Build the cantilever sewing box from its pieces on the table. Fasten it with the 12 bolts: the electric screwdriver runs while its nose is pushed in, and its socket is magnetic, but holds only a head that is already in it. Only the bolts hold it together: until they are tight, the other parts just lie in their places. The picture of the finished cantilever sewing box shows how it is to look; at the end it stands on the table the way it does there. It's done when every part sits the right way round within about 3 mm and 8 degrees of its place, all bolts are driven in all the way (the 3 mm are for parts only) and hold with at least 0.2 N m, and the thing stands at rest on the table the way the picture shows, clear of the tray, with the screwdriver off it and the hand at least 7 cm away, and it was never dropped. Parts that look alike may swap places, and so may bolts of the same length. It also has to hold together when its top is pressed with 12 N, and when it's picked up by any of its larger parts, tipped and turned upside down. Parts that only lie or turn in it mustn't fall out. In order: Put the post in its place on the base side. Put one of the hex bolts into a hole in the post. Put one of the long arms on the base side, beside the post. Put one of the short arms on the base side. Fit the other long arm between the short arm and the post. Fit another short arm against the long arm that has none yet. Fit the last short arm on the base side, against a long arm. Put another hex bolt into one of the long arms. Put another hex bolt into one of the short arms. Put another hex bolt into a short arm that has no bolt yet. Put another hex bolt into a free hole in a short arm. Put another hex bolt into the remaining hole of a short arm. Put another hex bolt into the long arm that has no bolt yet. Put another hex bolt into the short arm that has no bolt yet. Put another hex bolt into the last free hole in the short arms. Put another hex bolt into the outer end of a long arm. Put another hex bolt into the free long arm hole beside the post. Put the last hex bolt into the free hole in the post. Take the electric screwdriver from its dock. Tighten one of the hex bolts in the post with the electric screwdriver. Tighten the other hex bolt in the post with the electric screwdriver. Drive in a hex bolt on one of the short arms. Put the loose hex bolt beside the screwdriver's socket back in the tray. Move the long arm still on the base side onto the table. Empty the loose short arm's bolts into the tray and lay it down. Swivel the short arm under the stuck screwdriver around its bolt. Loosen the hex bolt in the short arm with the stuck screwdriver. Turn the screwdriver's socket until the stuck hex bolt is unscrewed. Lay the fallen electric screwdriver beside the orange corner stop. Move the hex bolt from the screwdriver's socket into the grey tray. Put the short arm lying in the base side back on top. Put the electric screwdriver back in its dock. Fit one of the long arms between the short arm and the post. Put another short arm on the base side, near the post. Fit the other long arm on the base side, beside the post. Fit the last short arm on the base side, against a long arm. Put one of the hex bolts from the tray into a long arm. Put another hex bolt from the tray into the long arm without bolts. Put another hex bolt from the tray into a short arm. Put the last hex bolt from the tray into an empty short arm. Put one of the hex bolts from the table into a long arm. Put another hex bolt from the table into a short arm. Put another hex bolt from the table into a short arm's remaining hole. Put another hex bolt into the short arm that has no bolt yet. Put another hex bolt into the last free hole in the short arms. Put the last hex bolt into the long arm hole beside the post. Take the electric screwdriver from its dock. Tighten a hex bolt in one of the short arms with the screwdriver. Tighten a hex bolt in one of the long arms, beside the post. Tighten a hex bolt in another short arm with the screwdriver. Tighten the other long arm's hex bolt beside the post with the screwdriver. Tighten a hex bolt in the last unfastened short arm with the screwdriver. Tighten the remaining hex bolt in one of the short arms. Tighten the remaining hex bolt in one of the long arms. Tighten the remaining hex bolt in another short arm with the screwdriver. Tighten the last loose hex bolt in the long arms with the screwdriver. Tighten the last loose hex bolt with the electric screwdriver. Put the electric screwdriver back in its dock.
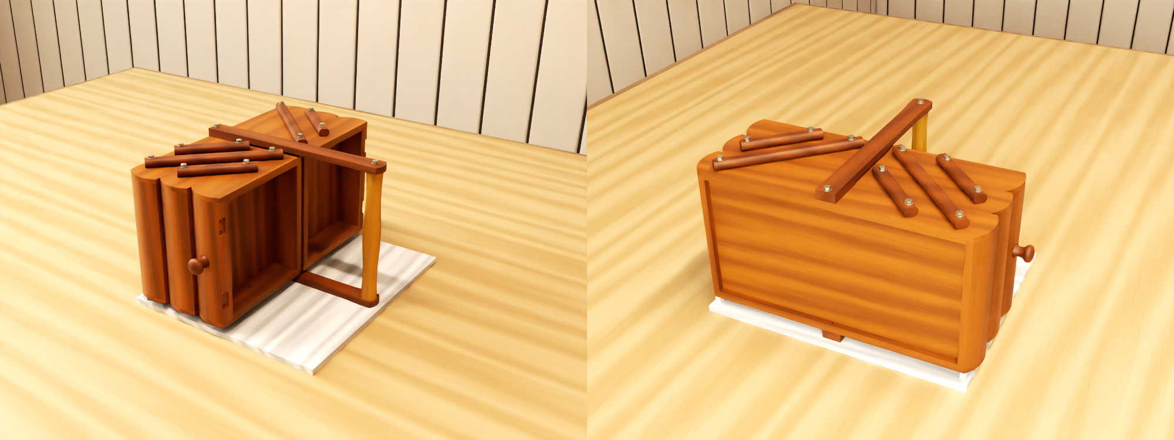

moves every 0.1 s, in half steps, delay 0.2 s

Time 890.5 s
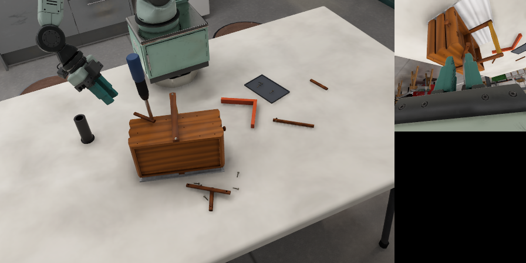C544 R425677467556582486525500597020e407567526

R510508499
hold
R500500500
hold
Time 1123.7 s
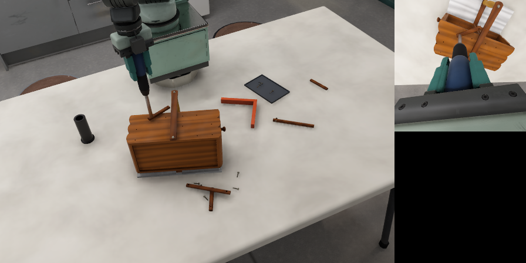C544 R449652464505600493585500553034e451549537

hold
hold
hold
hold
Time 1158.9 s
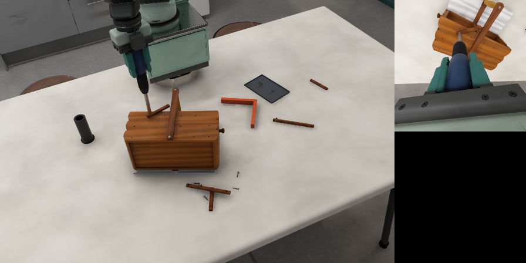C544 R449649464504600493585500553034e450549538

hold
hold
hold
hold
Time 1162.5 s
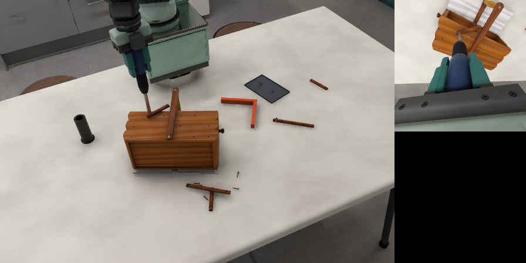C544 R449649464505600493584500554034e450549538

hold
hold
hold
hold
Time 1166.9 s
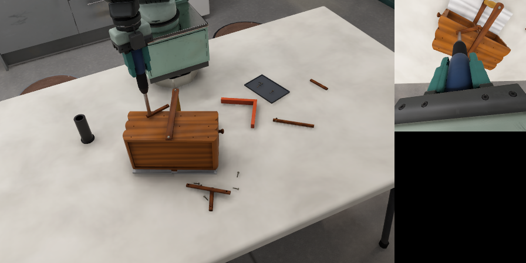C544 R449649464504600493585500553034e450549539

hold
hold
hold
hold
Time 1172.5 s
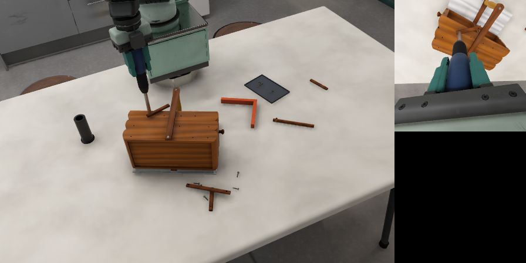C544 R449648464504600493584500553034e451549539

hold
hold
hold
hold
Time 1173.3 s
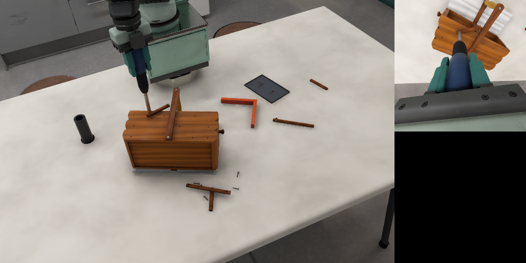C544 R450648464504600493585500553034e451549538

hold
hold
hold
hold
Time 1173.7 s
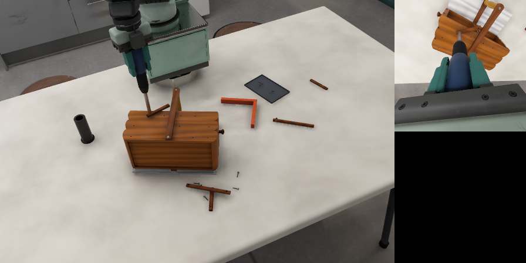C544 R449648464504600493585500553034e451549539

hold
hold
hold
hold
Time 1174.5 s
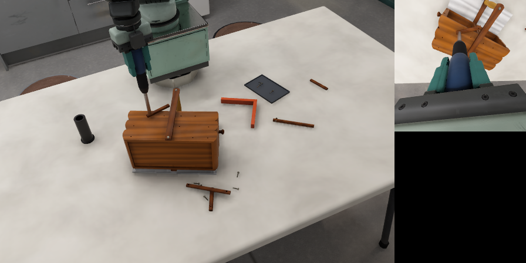C544 R449648464505600493584500554034e450549539

hold
hold
hold
hold
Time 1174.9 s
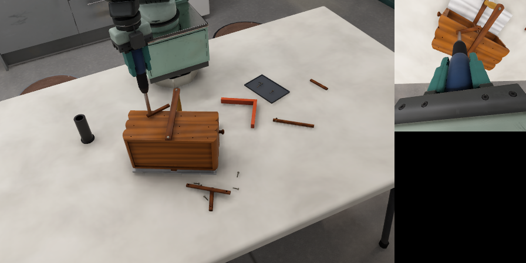C544 R449648464505600493584500554034e450549538

hold
hold
hold
hold
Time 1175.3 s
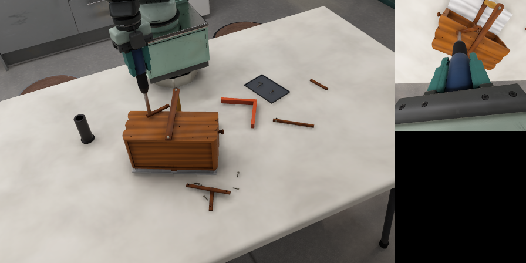C544 R450648464505600493584500553034e451549539

hold
hold
hold
hold
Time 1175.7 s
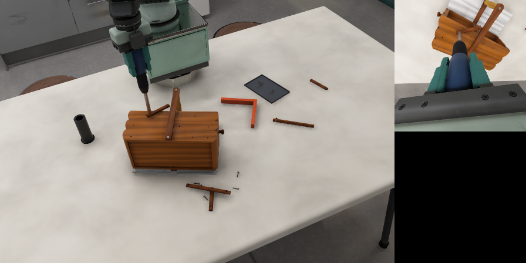C544 R449648464504600493584500554034e451549539

hold
hold
R500496500
hold
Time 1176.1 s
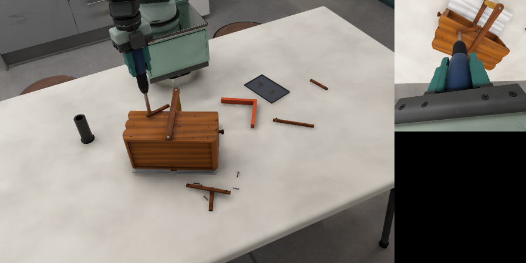C544 R449648464504600493584500554034e450549539

R501498499
R501498499
R501500501
R503500500
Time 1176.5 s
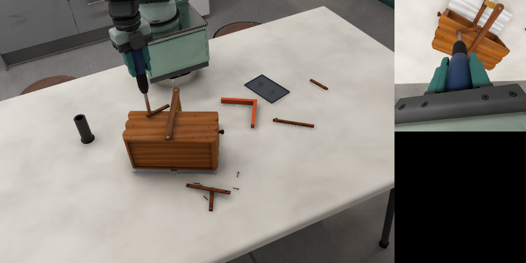C544 R449648464505600493584500554034e450549539

hold
hold
hold
hold
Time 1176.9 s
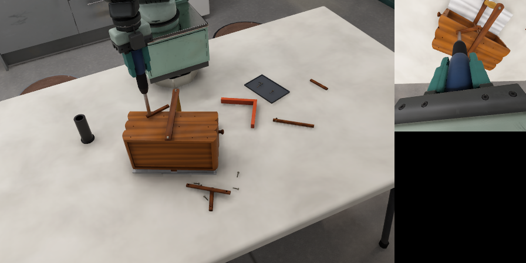C544 R449649464504600493585500553034e451549538

hold
hold
hold
hold
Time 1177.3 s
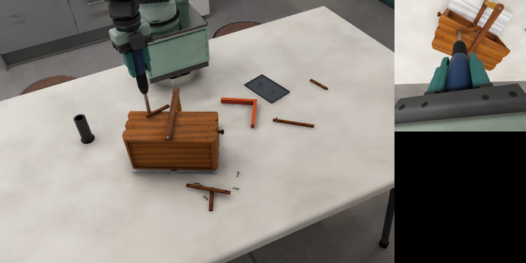C544 R449649464504600493585500553034e450549538

hold
hold
hold
hold
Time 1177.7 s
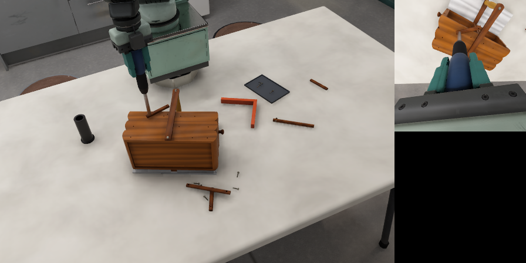C544 R449649464504600493585500553034e450549538

hold
hold
hold
hold
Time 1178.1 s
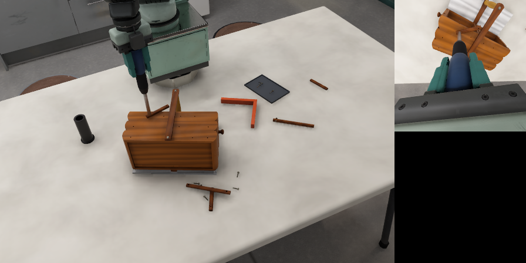C544 R449649464504600492585501553034e451549538

hold
hold
hold
hold
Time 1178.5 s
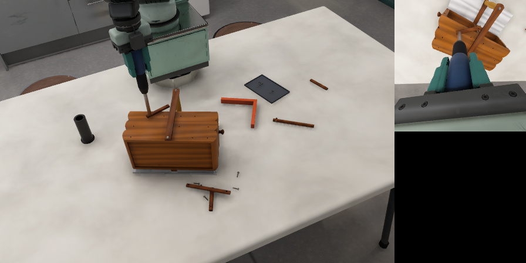C544 R449649464504600493584500553034e450549538

hold
hold
hold
hold
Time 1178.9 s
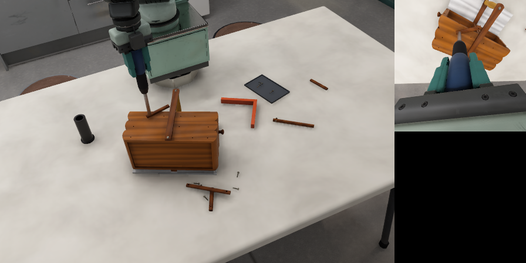C544 R449649464504600493585500553034e450549538

hold
hold
hold
hold
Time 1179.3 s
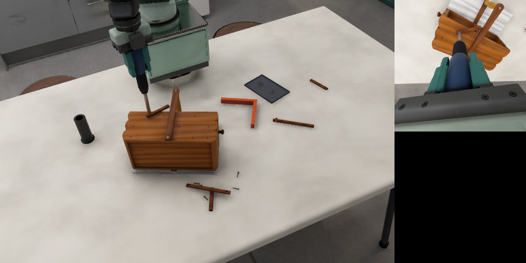C544 R449649464504600493585500553034e450549538

hold
hold
hold
hold
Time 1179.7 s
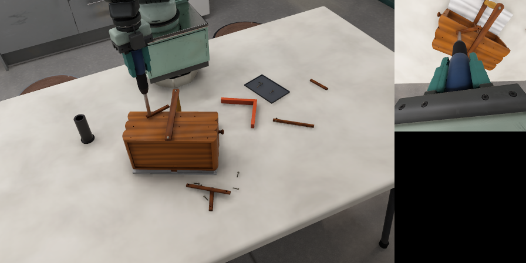C544 R449649464504600492585500553034e451549538

hold
hold
hold
hold
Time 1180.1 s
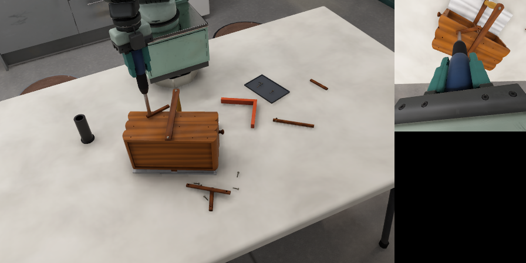C544 R449649464504600493585500553034e451549538

hold
hold
hold
hold
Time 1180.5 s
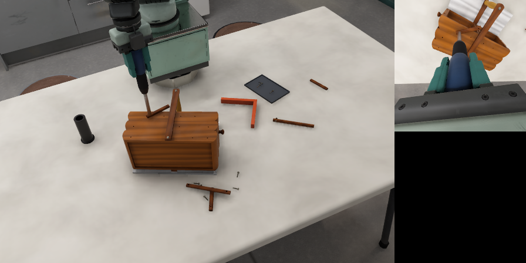C544 R449649464504600493585500553034e451549538

hold
hold
hold
hold
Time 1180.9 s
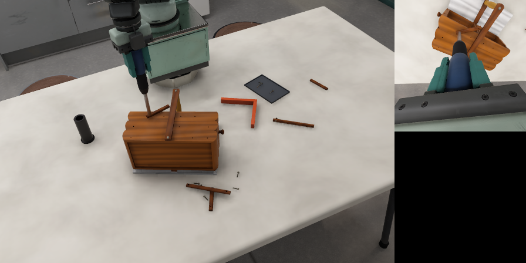C544 R449649464504600493585500553034e451549538

hold
hold
hold
hold
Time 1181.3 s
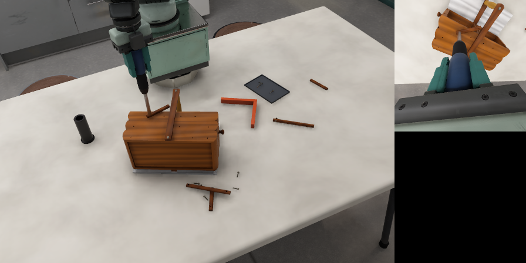C544 R449649464505600493584500553034e451549538

hold
hold
R500498500
hold
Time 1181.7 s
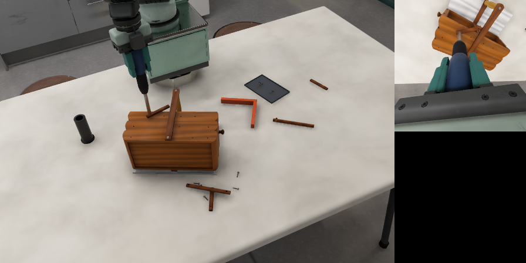C544 R449649464504600493584500553034e450549538

R501498501
hold
R503498503499500499500
R501500504
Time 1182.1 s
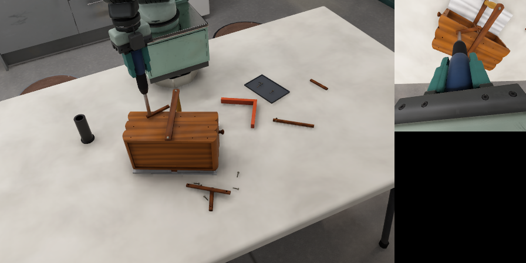C544 R449649464505600493584500553034e450549538

R500500503499500499500
R500500503
R501500504499500499500
R500500506
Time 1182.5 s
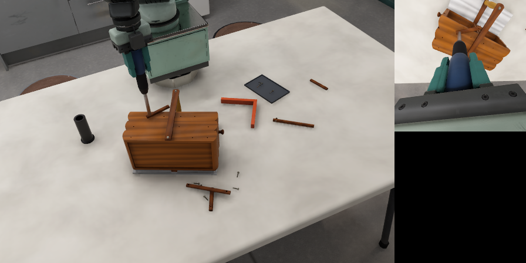C544 R449649465505600492584501554034e450548539

R500500506499500499500
R500500506499500499500
R500500506
R501500504499500499500
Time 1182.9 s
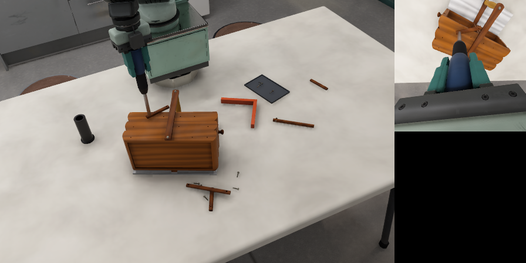C544 R449650466505599490585501553034e450548541

R501500504
R501500504
R501500504499500499500
R500500503
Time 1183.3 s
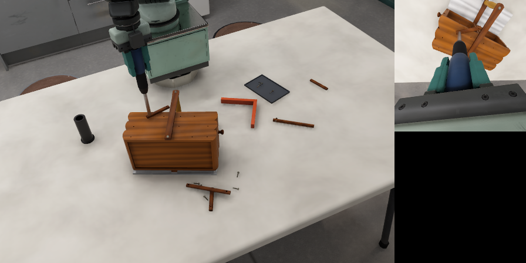C544 R448650467505599489585501553034e450548542

R499500501
hold
hold
hold
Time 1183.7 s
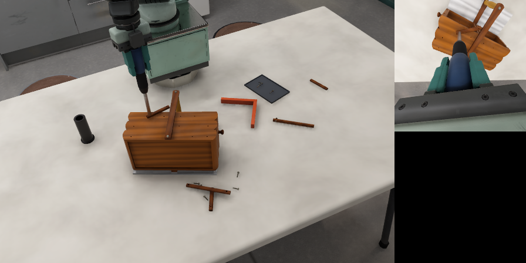C544 R448651467506599488584501553034e450547542

hold
hold
hold
hold
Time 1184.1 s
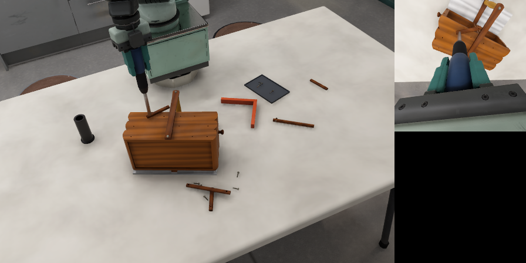C544 R448651467506599488585501553034e450547542

hold
hold
hold
hold
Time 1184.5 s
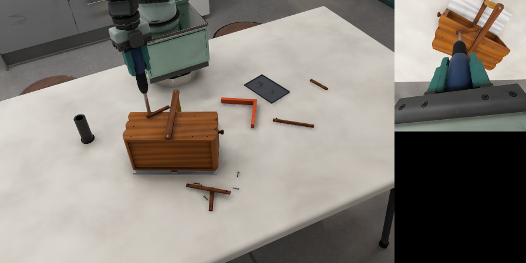C544 R448651467506599488585501553034e450547542

hold
hold
hold
hold
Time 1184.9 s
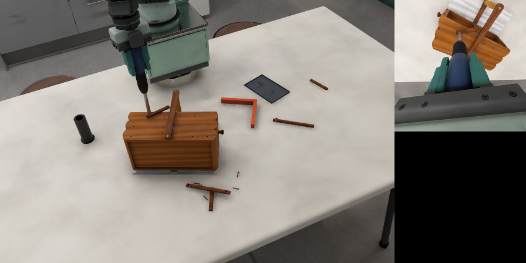C544 R448651467506599488585501553034e450547542

hold
hold
hold
R501500501500500500500
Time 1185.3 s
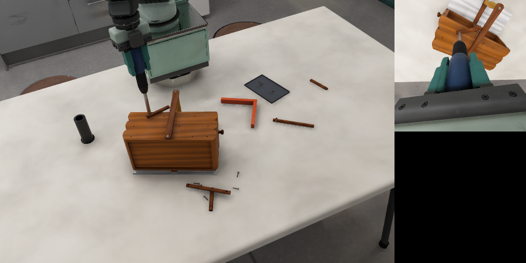C544 R448651467506599488585501553034e450547542

R501500501500500503500
hold
R501500501500500503500
R501500501498500504500
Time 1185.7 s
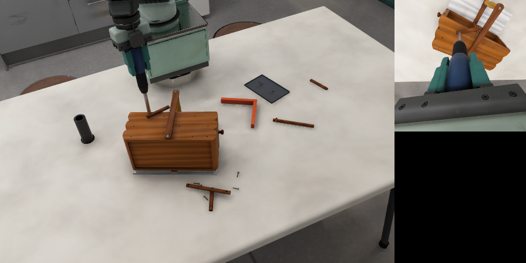C544 R448651468505599488584502553034e450547543

hold
hold
hold
hold
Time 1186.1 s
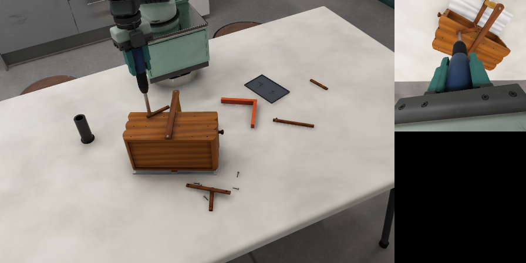C544 R449651468505599488584503553034e450547543

hold
hold
hold
hold
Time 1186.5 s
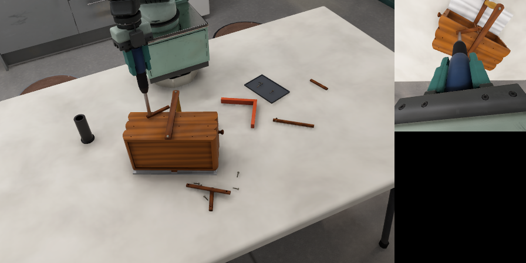C544 R449651468505599488585503553034e450547543

hold
hold
hold
hold
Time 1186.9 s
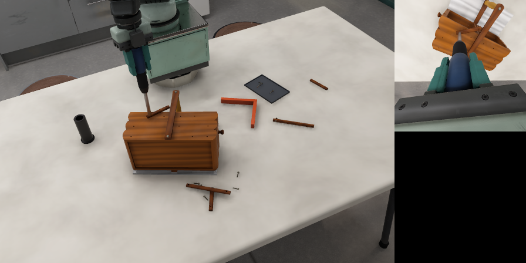C544 R449651468505599488584503553034e450547543

hold
hold
hold
hold
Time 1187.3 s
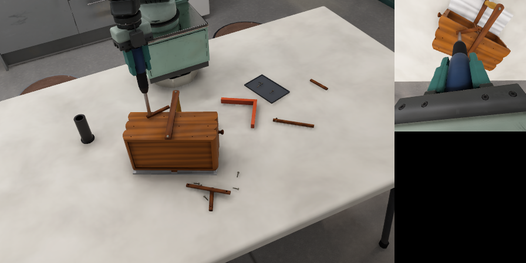C544 R449651468504599488584503553034e450547543

hold
hold
hold
hold
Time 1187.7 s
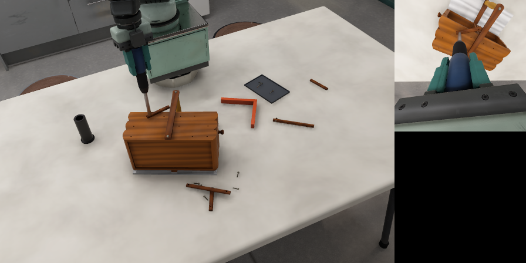C544 R449651468504599488584503553034e450547543

hold
hold
hold
hold
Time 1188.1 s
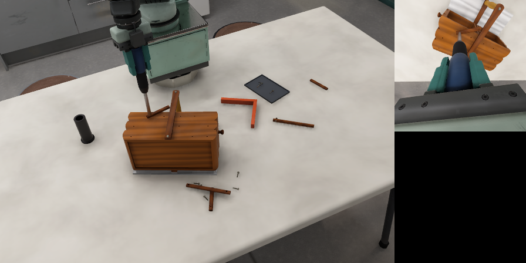C544 R449651468504599488584503553034e450547543

hold
hold
hold
hold
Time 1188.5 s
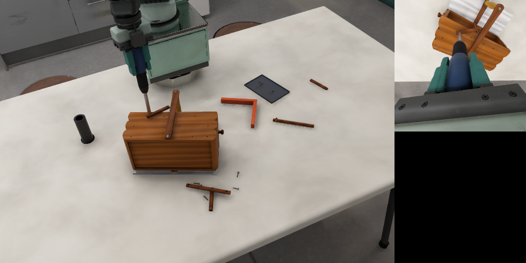C544 R449651468504599488584503553034e450547543

hold
hold
hold
hold
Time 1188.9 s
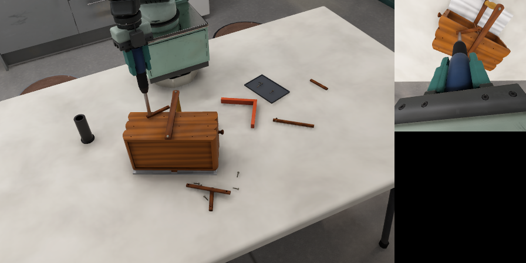C544 R449651468504599488584503553034e450547543

hold
hold
hold
hold
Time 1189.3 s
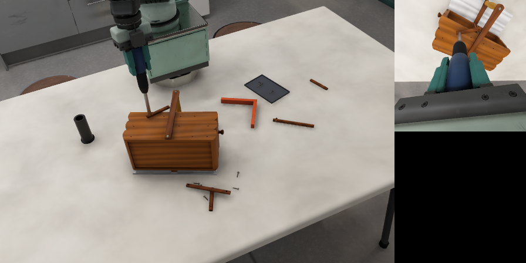C544 R449651468504599488584503553034e450547543

hold
hold
hold
hold
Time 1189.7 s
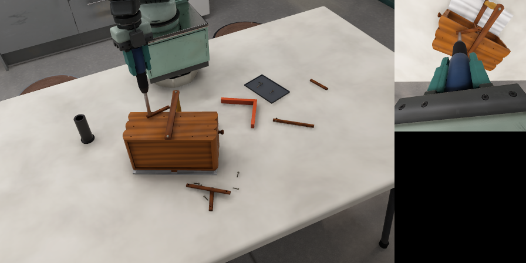C544 R449651468504599488584503553034e450547543

hold
hold
hold
R499500499
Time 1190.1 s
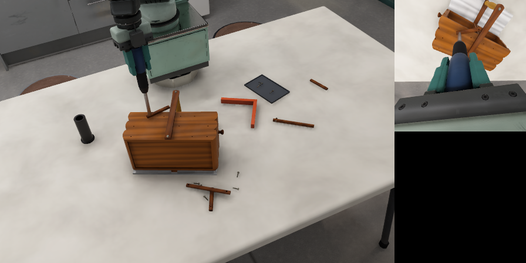C544 R449651468504599488584503553034e450547543

hold
hold
hold
hold
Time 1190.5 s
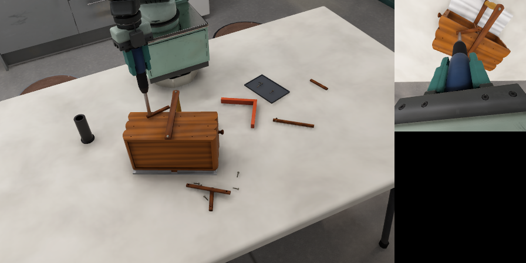C544 R449651468504599488584503553034e450547543

hold
hold
hold
hold
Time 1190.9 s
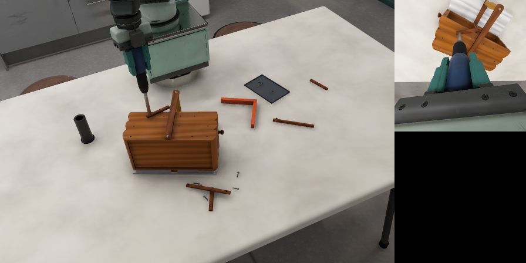C544 R449651468504599488584503553034e450547543

hold
hold
hold
hold
